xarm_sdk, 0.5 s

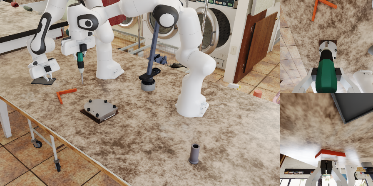R 450 -485 76, 0 51 -86, -100 0 -1, 2. L 433 -154 327, 0 -1 -100, -100 7 0, 33. Camera 1308 1005 924, -67 -55 -51, -64 77 2
right.set_servo_cartesian([449.9, -485.4, 76.0, -179.6, 30.9, -89.5])
right.set_gripper_position(22)
left.set_servo_cartesian([432.8, -154.3, 327.1, 179.8, -0.5, -94.1])
left.set_gripper_position(353)

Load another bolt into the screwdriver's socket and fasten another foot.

right.set_servo_cartesian([457.3, -397.2, 93.0, -179.8, 52.3, -89.6])
right.set_gripper_position(44)
left.set_servo_cartesian([469.3, -215.9, 343.3, 180.0, -0.8, -94.1])
left.set_gripper_position(0)
